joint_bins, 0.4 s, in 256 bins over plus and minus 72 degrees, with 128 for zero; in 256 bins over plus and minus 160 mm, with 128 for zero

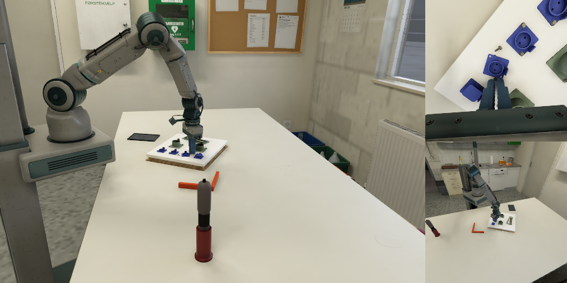R joints 42 51 34 111 -50 34 -143, 513 -131 49, -1 0 -100, 22 98 0, 5. Torso joints 546. Base. Camera -253 -1186 569, 60 72 -34, 77 -64 2

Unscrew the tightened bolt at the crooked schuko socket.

132 131 134 128 121 132 101 46 128 128 128 128
